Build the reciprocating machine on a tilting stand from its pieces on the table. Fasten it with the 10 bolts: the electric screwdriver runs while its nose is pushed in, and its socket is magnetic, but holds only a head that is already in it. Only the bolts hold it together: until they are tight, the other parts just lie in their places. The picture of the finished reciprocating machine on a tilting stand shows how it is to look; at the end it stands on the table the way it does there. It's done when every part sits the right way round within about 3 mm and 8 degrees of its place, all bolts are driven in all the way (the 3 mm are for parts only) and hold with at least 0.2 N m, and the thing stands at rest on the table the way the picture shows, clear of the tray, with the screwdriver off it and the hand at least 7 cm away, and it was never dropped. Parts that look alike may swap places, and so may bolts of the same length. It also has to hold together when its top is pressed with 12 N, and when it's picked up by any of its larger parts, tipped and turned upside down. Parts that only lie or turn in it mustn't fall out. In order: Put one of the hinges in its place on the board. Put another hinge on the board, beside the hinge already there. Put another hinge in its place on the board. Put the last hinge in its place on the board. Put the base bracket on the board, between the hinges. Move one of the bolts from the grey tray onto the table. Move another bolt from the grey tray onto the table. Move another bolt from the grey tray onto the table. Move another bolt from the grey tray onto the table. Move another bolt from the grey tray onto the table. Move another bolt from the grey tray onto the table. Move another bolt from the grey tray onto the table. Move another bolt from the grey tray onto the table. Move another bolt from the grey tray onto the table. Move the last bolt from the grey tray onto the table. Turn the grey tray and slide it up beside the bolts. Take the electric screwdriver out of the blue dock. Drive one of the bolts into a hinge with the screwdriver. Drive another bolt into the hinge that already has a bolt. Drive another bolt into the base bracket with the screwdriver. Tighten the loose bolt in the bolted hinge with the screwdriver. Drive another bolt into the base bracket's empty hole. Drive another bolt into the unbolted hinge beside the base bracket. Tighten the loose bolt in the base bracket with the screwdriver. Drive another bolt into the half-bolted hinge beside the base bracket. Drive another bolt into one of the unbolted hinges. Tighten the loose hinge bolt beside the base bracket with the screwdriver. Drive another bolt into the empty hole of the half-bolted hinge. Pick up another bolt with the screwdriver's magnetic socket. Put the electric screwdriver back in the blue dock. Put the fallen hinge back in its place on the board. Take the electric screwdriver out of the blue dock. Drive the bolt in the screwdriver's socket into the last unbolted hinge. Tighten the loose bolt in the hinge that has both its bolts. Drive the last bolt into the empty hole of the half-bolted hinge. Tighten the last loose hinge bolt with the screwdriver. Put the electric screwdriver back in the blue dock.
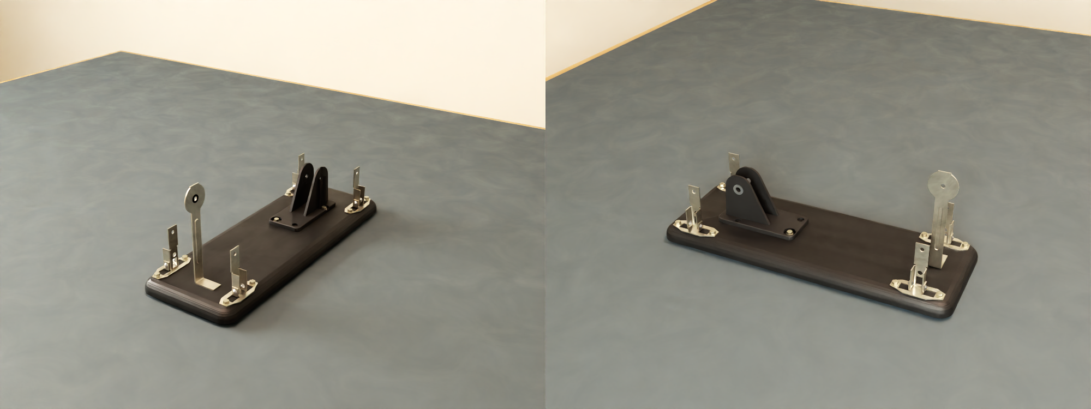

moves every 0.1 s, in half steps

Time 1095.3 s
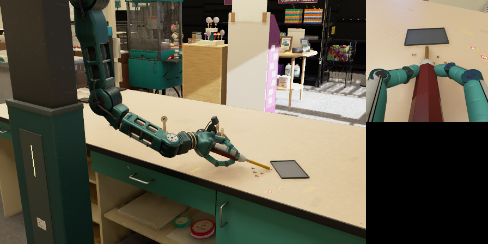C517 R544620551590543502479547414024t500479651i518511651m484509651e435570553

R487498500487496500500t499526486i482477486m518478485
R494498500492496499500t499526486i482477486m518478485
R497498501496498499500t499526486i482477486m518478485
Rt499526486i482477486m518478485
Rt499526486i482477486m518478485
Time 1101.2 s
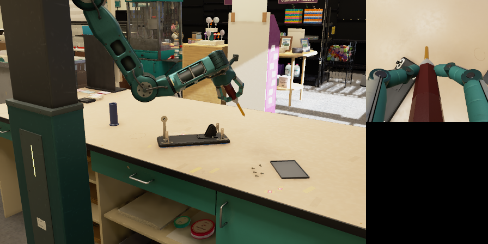C517 R548578610538580546527538412024t500479651i518511651m484509651e469559560

R482494568479480522500t499525486i482477486m519478484
R479496565477482524500t499525486i482477486m519478484
R479496560475484523500t499525486i482477486m519478484
R476496557474486520500t499525486i482477486m519478484
R474494556470490519500t499525486i482477486m519478484
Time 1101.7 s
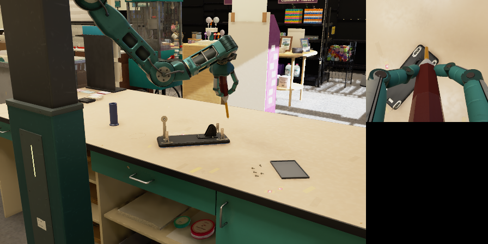C517 R542578627513594531534525409024t500479651i519511651m484509651e481549573

R472494554468492518500t499525486i482477486m519478484
R469494551467496516500t499525486i482477486m519478484
R468498548467498514500t499525486i482477485m519478484
R473516541473498512500t499525486i482477485m519478484
R481536529480500508500t499525486i482477485m519478484
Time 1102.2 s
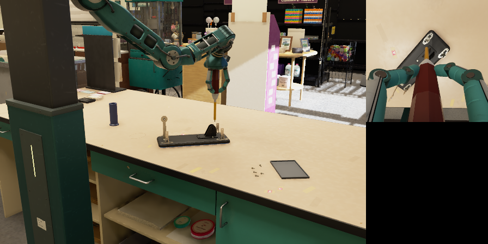C517 R534580639498600502536502407024t500479651i519511651m484509651e486537589

R488548515489500502500t499525486i482477485m519478484
R496546505t499525486i482477485m518478484
R500530500t499525486i482477485m518478484
R501510498t499525486i482477485m518478484
Ri482477486m518478485
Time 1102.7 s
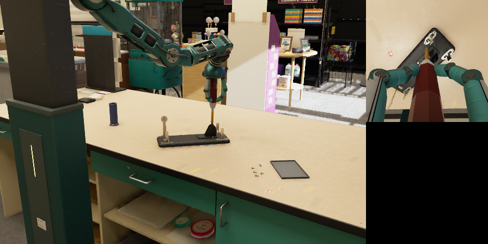C517 R533590641497600496536498407024t500479651i519511651m484509651e485536592

Ri482477486m518478485
Ri482477486m518478485
Ri482477486m518478485
R500498500i482477486m518478485
Rt499525486i482477485m518478485
Rt499525486i482477485m518478485
Rt499525486i482477485m518478485
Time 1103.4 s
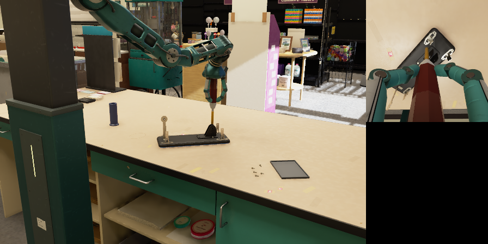C517 R533590641497600497536498407024t500479651i519511651m484509651e485536591

Rt499525486i482477485m518478485
Rt499525486i482477485m518478485
Rt499525486i482477485m518478485
Rt499525486i482477485m518478485
Rt499525486i482476485m518478485
Rt499525486i482476485m518478485
Rt499525486i482476485m518478485
Rt499525486i482476485m518478485
Rt499525486i482476485m518478485
Rt499525486i482476485m518478485
Rt499525486i482476485m518478485
Rt499525486i482476485m518478485
Rt499525486i482476485m518478485
Rt499525486i482476485m518478485
Rt499525486i482476485m518478485
Rt499525486i482476485m518478485
Rt499525486i482476485m518478485
Rt499525486i482476485m518478485
Rt499525486i482476485m518478485
Rt499525486i482476485m518478485
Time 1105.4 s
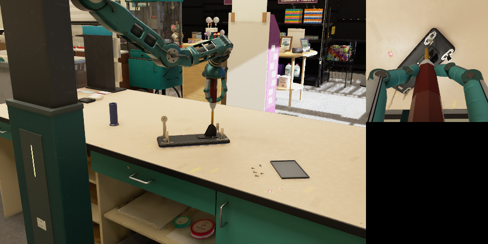C517 R533590641497600497536498407024t500479651i519511651m484509651e485536591

Rt499525486i482476485m518478485
Rt499525486i482476485m518478485
Rt499525486i482476485m518478485
Rt499525486i482476485m518478485
Rt499525486i482476485m518478485
Rt499525486i482476485m518478485
Rt499525486i482476485m518478485
Rt499525486i482476485m518478485
Ri482476485m518478486
Ri482476485m518478486
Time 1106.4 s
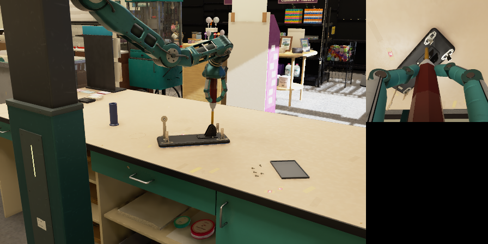C517 R533590641497600497536498407024t500479651i519511651m484509651e485536591

Ri482476485m518478486
Rt499525486i482476485m518478485
Rt499525486i482476485m518478485
Rt499525486i482476485m518478485
Rt499525486i482476485m518478485
Rt499525486i482476485m518478485
Rt499525486i482476485m518478485
Rt499525486i482476485m518478485
Rt499525486i482476485m518478485
Rt499525486i481476485m518478485
Rt499525486i481476485m518478485
Rt499525486i481476485m518478485
Rt499525486i481476485m518478485
Rt499525486i481476485m518478485
Rt499525486i481476485m518478485
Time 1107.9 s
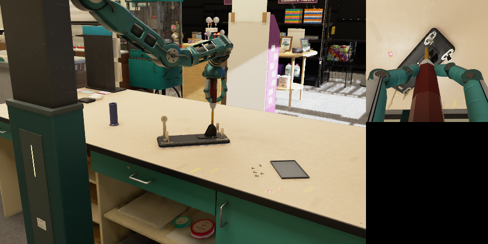C517 R533590641497600497536498407024t500479651i518511651m484509651e485536591

Rt499525486i481476485m518478485
Rt499525486i481476485m518478485
Rt499525486i481476485m518478485
Rt499525486i481476484m518478485
R501500504t499525486i481476484m518478485
R504504512t499525486i481476485m518478485
R507508517t499525486i481476485m518478485
R504512512i481476485m518478485
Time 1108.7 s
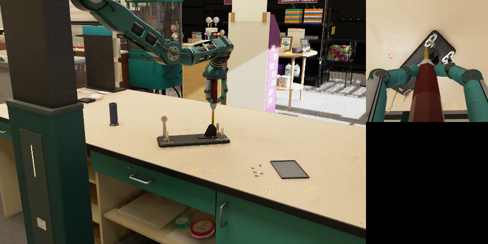C517 R533590643497600497536498407024t500479651i518511651m484509651e486534593

R501510504t499525486i481476484m518478485
R500504500500500500500t499525486i481476484m518478485
R500498500i481476485m518478485
Ri481476485m518478485
Rt499525487i481476485m518478485
Rt499525486i481476484m518478485
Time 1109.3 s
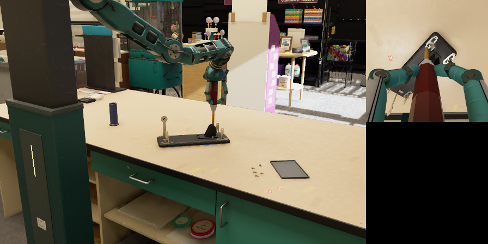C517 R534593644497600496536498407024t500479651i518511651m484509651e486533594

Rt499525486i481476484m518478485
Rt499525486i481476484m518478485
Rt499525486i481476484m518478485
Rt499525486i481476484m518478485
Ri481476485m518478485
Ri481476485m518478485
Rt499525486i481476484m518478485
Rt499525486i481476484m518478485
Rt499525486i481476484m518478485
Ri481476485m518478485
Ri481476485m518478485
Rt499525486i481476484m518478485
Rt499525486i481476484m518478485
Rt499525486i481476484m518478485
Rt499525487i481476485m518478485
Rt499525487i481476485m518478485
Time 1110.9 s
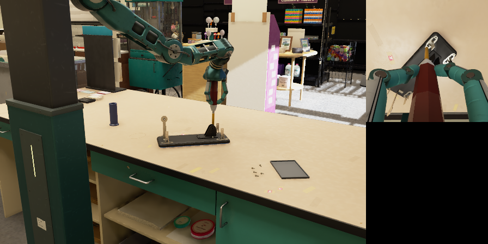C517 R534593644496600496536498407024t500479651i518511651m484509651e486533594

Rt499525486i481476484m518478485
R499498497t499526486i481476485m518478485
Rt499526486i481476485m518478485
R499500497t499526486i481476485m518478485
R500500500t499525486i481476484m518478485
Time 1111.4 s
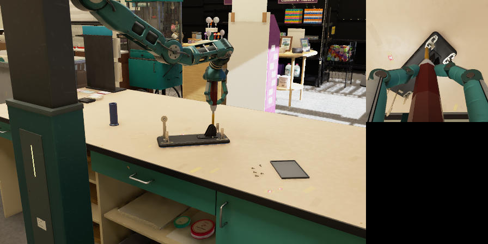C517 R534593644496600496536498407024t500479651i518511651m484509651e486533593

R500502500t499525486i481476484m518478485
R500504500t499525486i481476484m518478485
R498508499t499525486i481476484m518478485
Rt499525486i481476484m517478485
Ri481476485m517478486
Ri481476485m517478486
Ri481476485m517478486
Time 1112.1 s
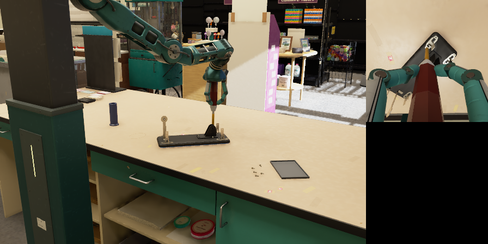C517 R534593644497600497536498407024t500479651i518511651m484509651e486533593

Ri481476485m517478486
Ri481476485m517478486
Ri481476485m517478486
Ri481476485m517478486
Ri481476485m517478486
Ri481476485m517478486
Ri481476485m517478486
Ri481476485m517478486
Ri481476485m517478486
Ri481476485m517478486
Ri481476485m517478486
Ri481476485m517478486
Ri481476485m517478486
Ri481476485m517478486
Rt499525486i481476485m517478486
R500502500t499525486i481476485m517478486
R500498500t499525486i481476485m517478486
R500496500t499525486i481476485m517478486
R500494500t499525486i481476485m517478486
Ri481476485m517478486
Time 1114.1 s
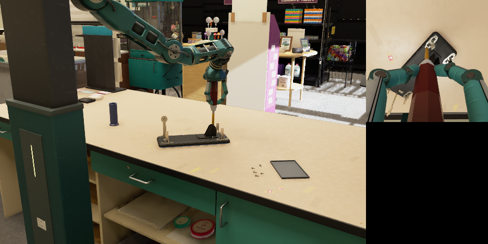C517 R534593644496600496536498407024t500479651i518511651m484509651e486533593

Ri481476485m517478486
Rt499525486i481476484m517478485
R500500500t499525486i481476484m517478485
R499502502i481476485m517478486
R500504500t499525486i481476485m517478486
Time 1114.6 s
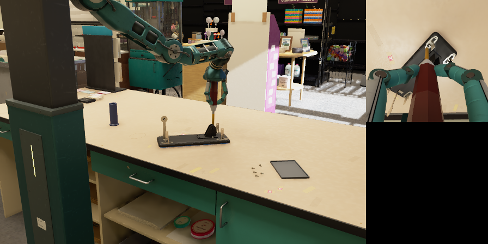C517 R534593644497600496536498407024t500479651i518511651m484509651e486533594

R498504499t499525486i481476485m517478486
R499508497t499525486i481476485m517479486
Rt499525486i481476485m517479486
R500506500t499525486i481476485m517479486
Rt499525486i481476485m517479486
Rt499525486i481476485m517479486
Rt499525486i481476485m517479486
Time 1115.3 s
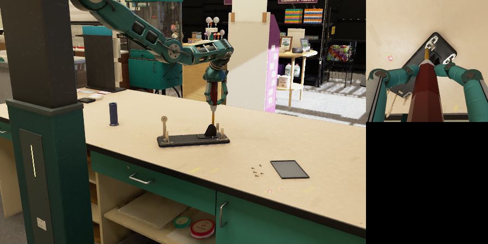C517 R534593644497600497536498407024t500479651i518511651m484509651e487533594

Rt499525486i481476485m517479486
Rt499525486i481476485m517479486
Rt499525486i481476485m517479486
Rt499525486i481476485m517479486
Rt499525486i481476485m517479486
Ri481476485m517479486
Ri481476485m517479486
Ri481476485m517479486
Ri481476485m517479486
Ri481476485m517479486
Ri481476485m517479486
Ri481476484m517479486
Ri481476484m517479486
R500504500t499526486i481476485m517479486
R500500500t499526486i481476485m517479486
R498496499t499526486i481476485m517479486
R499496497t499526486i481476485m517479486
R500494500t499526486i481476485m517479486
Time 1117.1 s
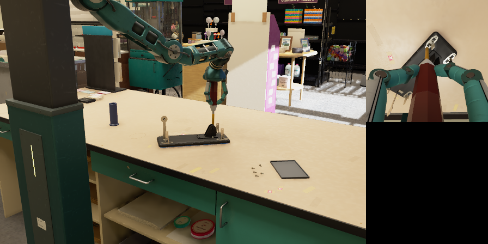C517 R534593644496600496536498407024t500479651i518511651m484509651e486533593

R501494498t499526486i481476485m517479486
Rt499526486i481476484m517479486
Rt499526486i481476484m517479486
Rt499526486i481476484m517479486
Rt499526486i481476484m517479486
Rt499526486i481476484m517479486
Rt499526486i481476484m517479486
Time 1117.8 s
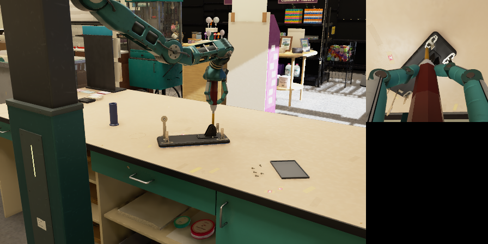C517 R534593644496600496536498407024t500479651i518511651m484509651e486533593

Rt499526486i481476484m517479486
Rt499526486i481476484m517479486
Rt499526486i481476484m517479486
Rt499526486i481476484m517479486
Rt499526486i481476484m517479486
Rt499526486i481476484m517479486
Rt499526486i481476484m517479486
Rt499526486i481476484m517479486
Rt499526486i481476484m517479486
Rt499526486i481476484m517479486
Rt499526486i481476484m517479486
Rt499526486i481476484m517479486
Rt499526486i481476484m517479486
Rt499526486i481476484m517479486
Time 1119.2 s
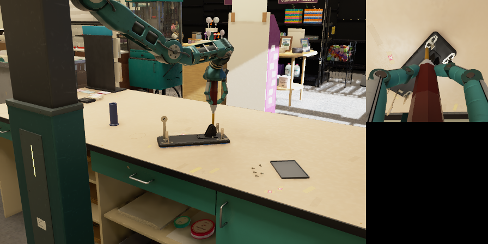C517 R534593644496600496536498407024t500479651i518511651m484509651e486533593

Rt499526486i481476484m517479486
Rt499526486i481476484m517479486
R499496502t499526486i481476484m517479486
R501498504t499526486i481476484m517479486
R501500503t499526486i481476484m517479486
R500502500t499526486i481476484m517479486
